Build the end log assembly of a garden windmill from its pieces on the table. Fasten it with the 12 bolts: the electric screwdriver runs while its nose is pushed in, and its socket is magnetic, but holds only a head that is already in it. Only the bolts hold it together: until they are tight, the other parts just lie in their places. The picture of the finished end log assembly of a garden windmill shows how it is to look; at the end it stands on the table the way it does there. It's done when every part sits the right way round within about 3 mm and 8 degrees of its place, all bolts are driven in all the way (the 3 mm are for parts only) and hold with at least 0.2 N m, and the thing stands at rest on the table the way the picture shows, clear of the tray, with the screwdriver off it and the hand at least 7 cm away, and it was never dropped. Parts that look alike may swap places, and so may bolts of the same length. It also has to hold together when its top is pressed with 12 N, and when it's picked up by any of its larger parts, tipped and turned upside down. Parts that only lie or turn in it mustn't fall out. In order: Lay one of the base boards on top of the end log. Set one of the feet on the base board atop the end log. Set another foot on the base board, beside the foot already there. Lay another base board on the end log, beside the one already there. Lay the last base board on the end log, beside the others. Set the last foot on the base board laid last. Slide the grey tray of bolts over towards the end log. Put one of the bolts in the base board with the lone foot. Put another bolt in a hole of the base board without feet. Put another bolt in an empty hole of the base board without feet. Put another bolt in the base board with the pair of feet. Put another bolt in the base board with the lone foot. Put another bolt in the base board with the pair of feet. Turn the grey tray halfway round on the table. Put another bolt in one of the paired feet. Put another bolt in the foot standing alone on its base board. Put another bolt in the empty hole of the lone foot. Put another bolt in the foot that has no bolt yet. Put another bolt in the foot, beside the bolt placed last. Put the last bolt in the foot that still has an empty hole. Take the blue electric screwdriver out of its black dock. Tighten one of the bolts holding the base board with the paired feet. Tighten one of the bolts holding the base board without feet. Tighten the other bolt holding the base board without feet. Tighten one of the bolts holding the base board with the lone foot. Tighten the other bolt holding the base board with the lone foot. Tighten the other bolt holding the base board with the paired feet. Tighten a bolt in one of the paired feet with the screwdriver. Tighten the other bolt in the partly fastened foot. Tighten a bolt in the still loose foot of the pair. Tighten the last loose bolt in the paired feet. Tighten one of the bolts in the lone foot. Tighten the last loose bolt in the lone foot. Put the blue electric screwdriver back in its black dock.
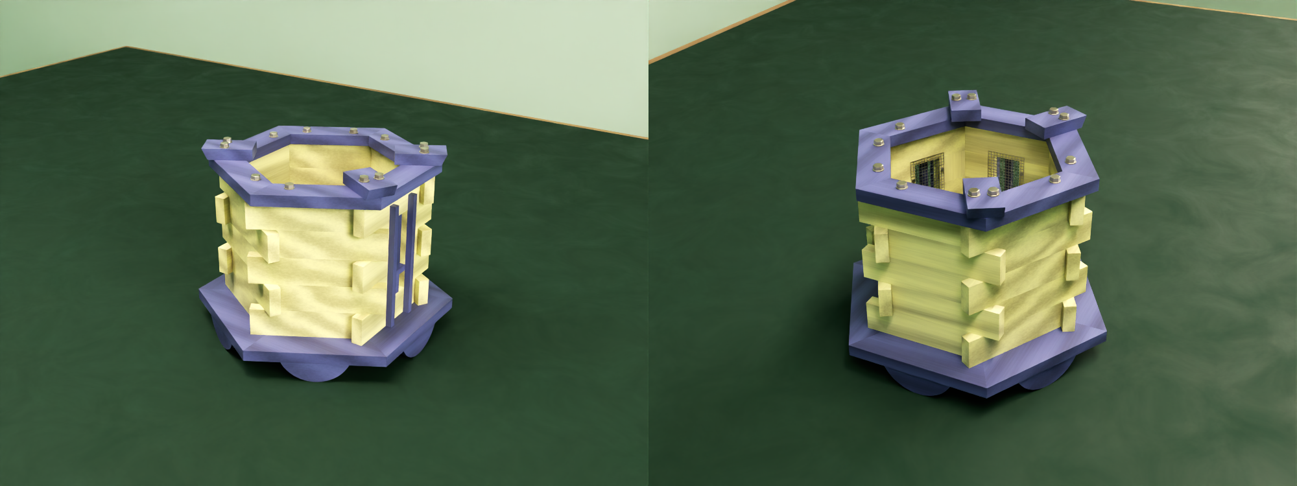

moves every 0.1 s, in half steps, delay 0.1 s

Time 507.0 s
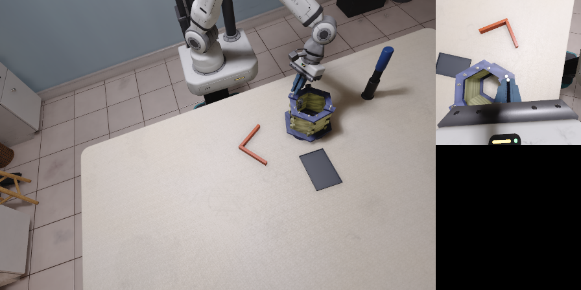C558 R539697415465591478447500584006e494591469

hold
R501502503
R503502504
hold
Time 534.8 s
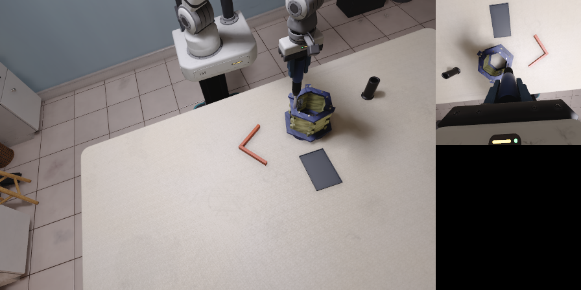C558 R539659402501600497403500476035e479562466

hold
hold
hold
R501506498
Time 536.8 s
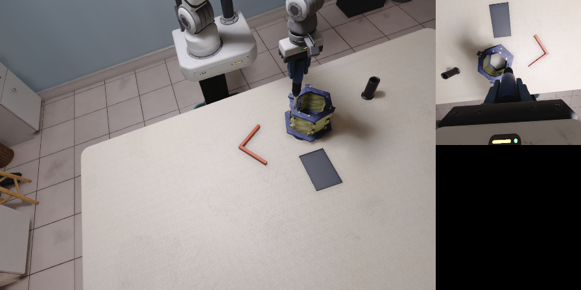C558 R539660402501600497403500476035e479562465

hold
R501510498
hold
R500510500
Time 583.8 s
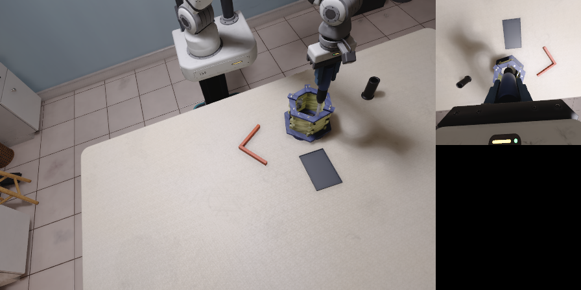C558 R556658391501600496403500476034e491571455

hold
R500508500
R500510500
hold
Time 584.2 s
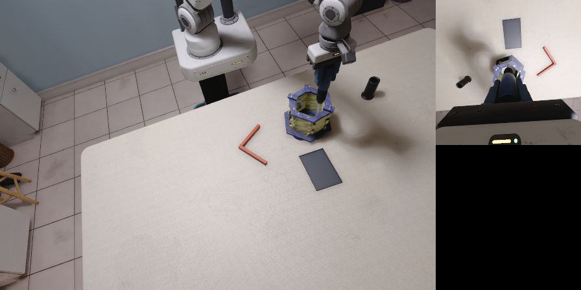C558 R556659391501600496403500476034e492571455

R500508500
hold
R500508500
hold
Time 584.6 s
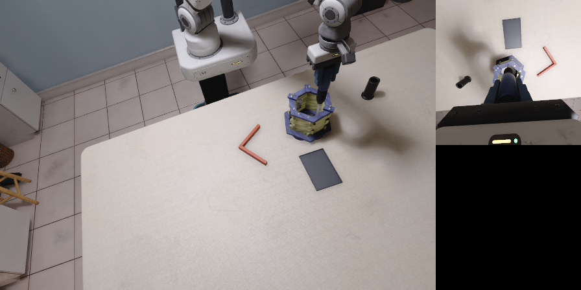C558 R556659391501600496403500476034e492571455

R500508500
hold
hold
R500508500
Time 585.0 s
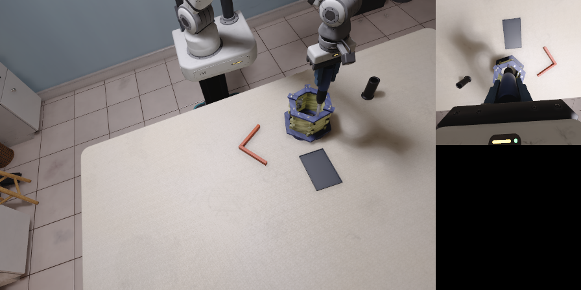C558 R556659391501600496403500476034e492571455

hold
R500508500
hold
R500510500
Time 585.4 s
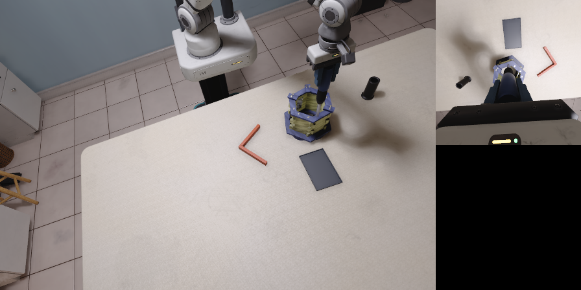C558 R556659391501600496403500476034e492571455

hold
R500510500
R500510500
R500512500
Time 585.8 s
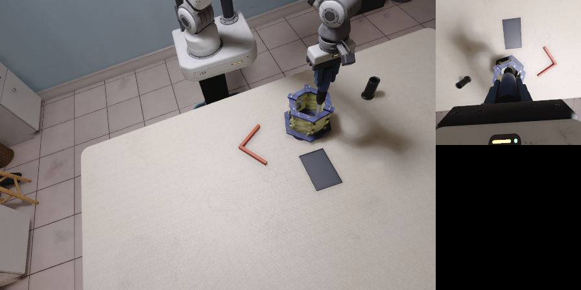C558 R556660391501600496403500476034e492571455

hold
R500512500
R501514498
hold
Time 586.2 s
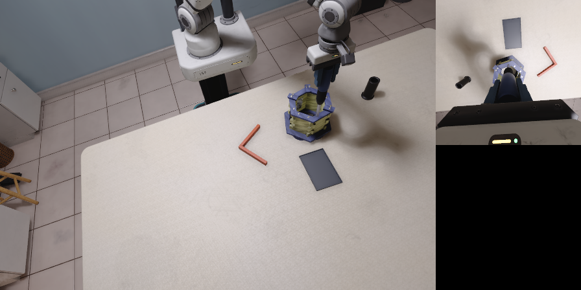C558 R556660391501600496403500476034e492571455

R500516500
R500516500
hold
R500518500
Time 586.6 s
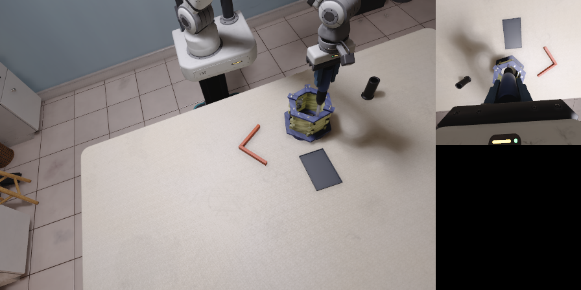C558 R556660391502600496403500476034e492571455

hold
R500518500
hold
hold
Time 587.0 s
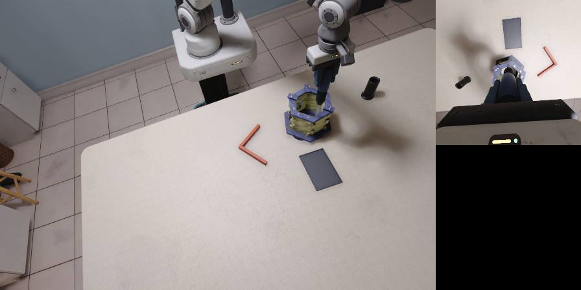C558 R556660391502600496403501476034e492571455

R500518500
hold
R501518498
hold
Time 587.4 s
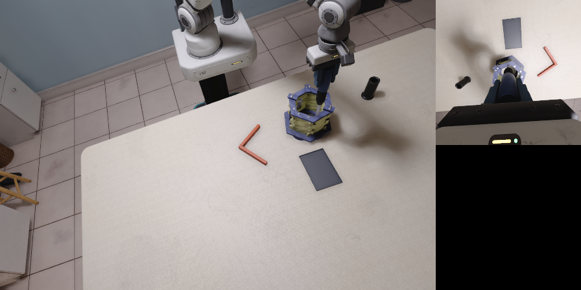C558 R556660391502600496403500476034e492571455

hold
hold
hold
R500520500
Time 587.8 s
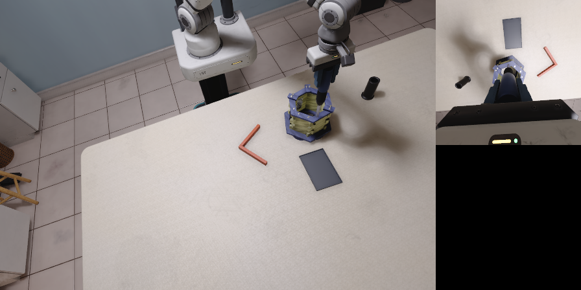C558 R556660391502600496403500475034e492571454

R500516500
hold
R501512498
R498500495503500499500
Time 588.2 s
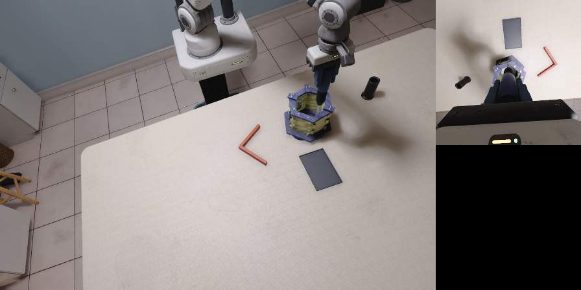C558 R556660391501600496403500476034e492571455

R497492492504500497500
R496494491505500496500
R497500489506500496500
R496500487508500497500
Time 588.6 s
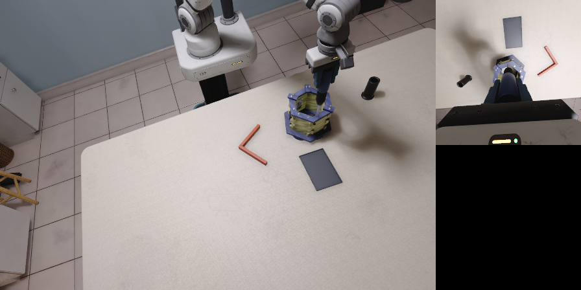C558 R556659389503600500403503476034e491572453

R493500483509500496500
R492500480512500495500
R491502478513500493500
R490502475514500494500
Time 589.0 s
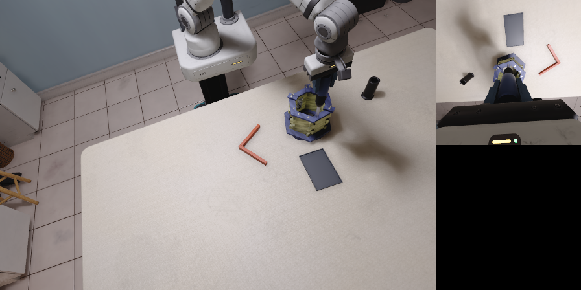C558 R554660385507599510403509476034e491575447

R490504475514500494500
R492504476514500494500
R491506478514500494500
R492506480514500494500
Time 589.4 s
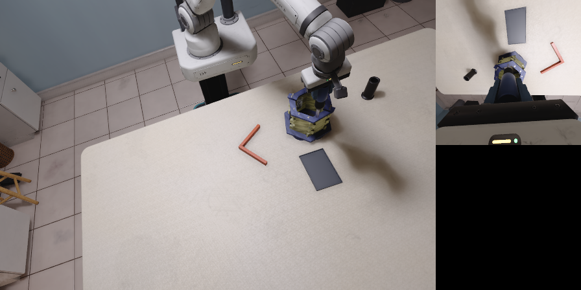C558 R552661379511597522404517477034e491580439

R492506480513500496500
R493506483512502495500
R492506485509500496500
R496504487509500496500
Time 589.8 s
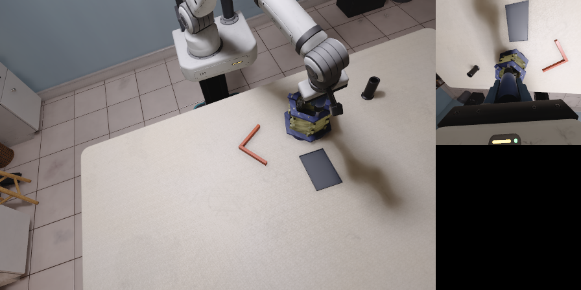C558 R551662375515594532405523479034e491586433

R497502489508500497500
R498496495
R501486503
R503476511496500500500
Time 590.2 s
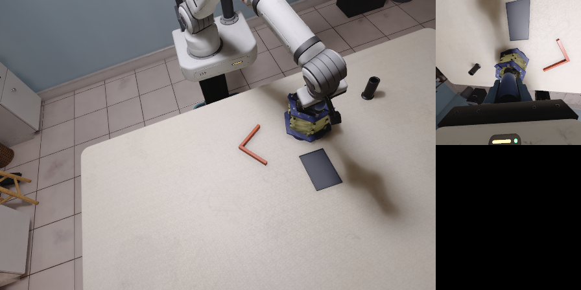C558 R550662374516592535405524480034e491588431

R506470519492500503500
R511466531488500505500
R522468549483500507500
R533476571479498510500
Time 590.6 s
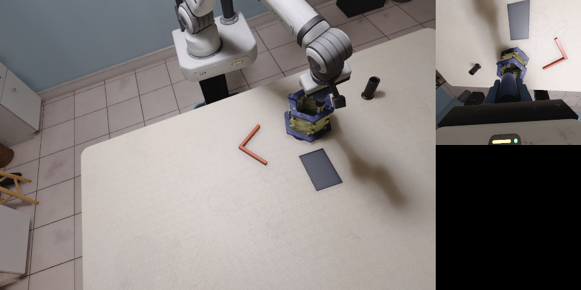C558 R553656381513596526404519478034e491580439

R542484589477498510500
R546490594475500510500
R545494591473502509500
R541498582476502508500
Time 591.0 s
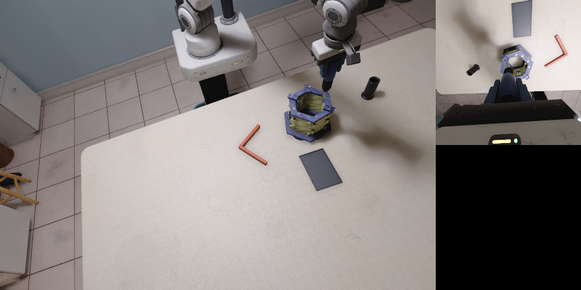C558 R563654400506600507403507476034e492571457

R534502565480500508500
R522506541488500505500
R512506520493502501500
R505502507
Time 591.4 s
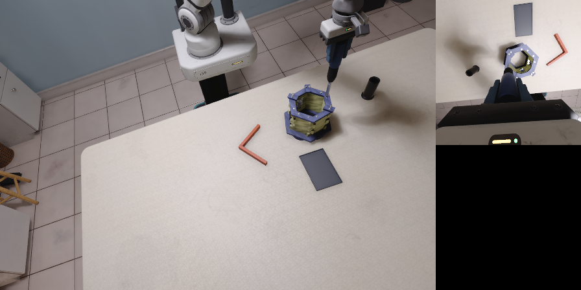C558 R568656410502600496403501476034e494568464

hold
hold
hold
R499498502499500502500
R499498502
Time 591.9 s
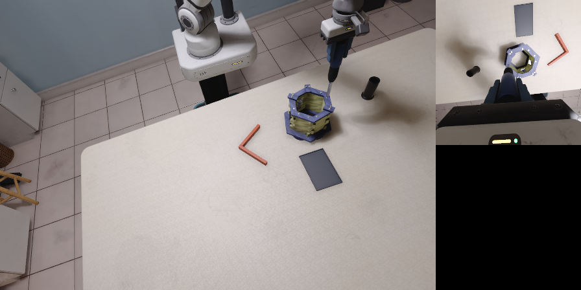C558 R568656410502600496403501477034e494568464

hold
hold
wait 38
R500500500
R499504502
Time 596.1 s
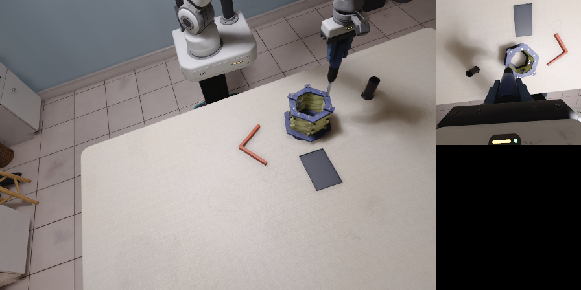C558 R568656410501600495403500476034e494569464

R497506501
R497504501
R499504502
hold
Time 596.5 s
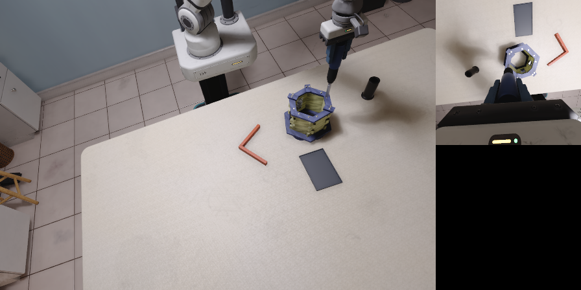C558 R568657410501600495403500477034e494569464

R500504500
R500506500
R500506500
R500506500
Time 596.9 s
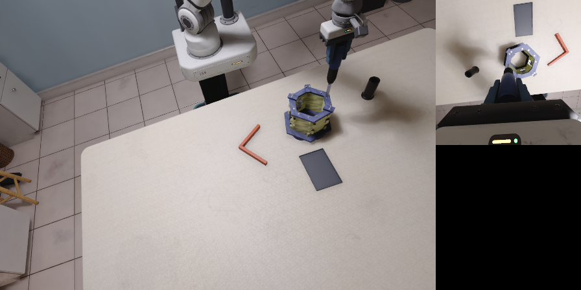C558 R568658410501600495403500476034e494569464

R500508500
hold
hold
hold
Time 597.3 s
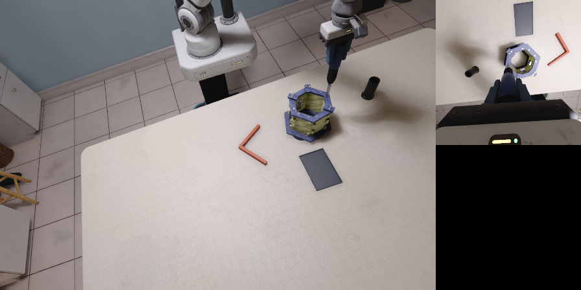C558 R568658410502600496403501477034e494569464

hold
hold
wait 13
R500506500
R500508500
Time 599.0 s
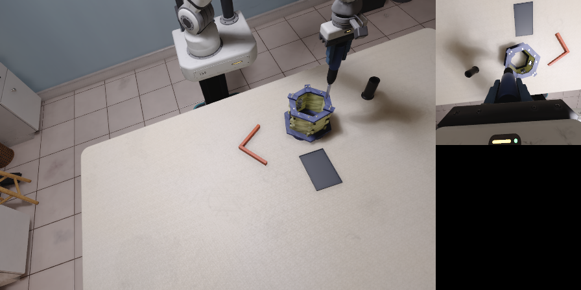C558 R568658410502600495403500476034e495569464

R500510500
hold
hold
hold
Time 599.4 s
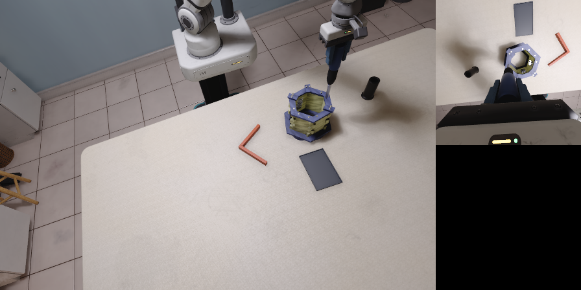C558 R568659410502600495403500476034e495569464

hold
R500508500
hold
hold
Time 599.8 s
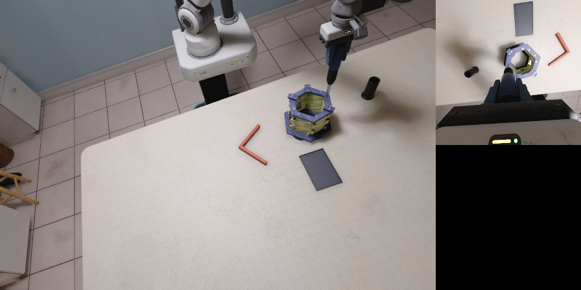C558 R568659410502600495403500476034e495569464

hold
R500508500
hold
hold
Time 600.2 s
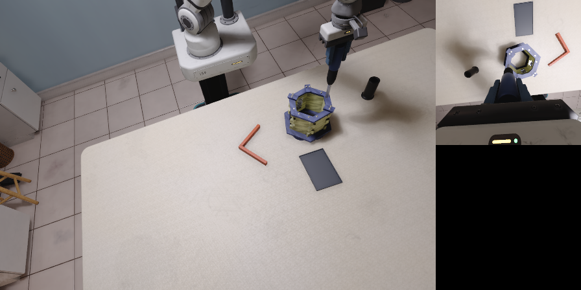C558 R568659410502600495403500476034e495569464

hold
R500508500
hold
R500510500
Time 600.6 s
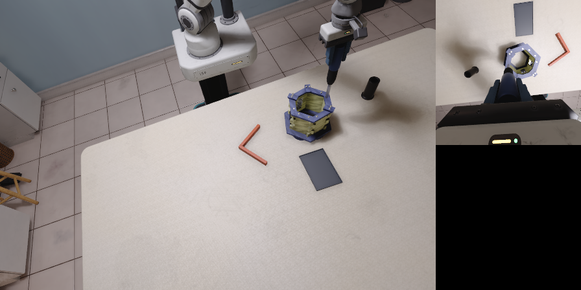C558 R568659410502600495403500476034e495569464

hold
R500510500
R501510498
R500510500
